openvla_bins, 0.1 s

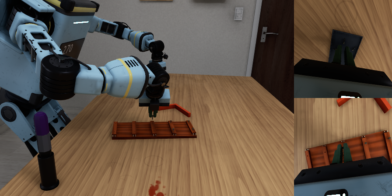R 23 62 977, -3 65 76, 100 0 5, 6. L 69 -110 1540, 6 93 37, 57 27 -77, 11. Base. Camera 431, 1 -95 -32

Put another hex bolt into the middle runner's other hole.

128 129 128 128 128 128 0 130 129 129 129 131 125 24 128 128 128
